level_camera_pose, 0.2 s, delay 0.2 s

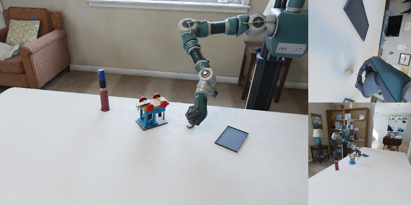R 157 627 889, -71 69 -15, 35 16 -93, 0, tips 18 40 106, 20 52 108, 7 45 62, -10 43 56, -22 41 51. Base. Camera 662, 1 51 86, 100 -1 0
R539657472429569485535516407000t500500500i500500500m500500500r500500500l500500500 B500500500

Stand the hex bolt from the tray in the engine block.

R539659472425564482535515407000t501505498i501495497
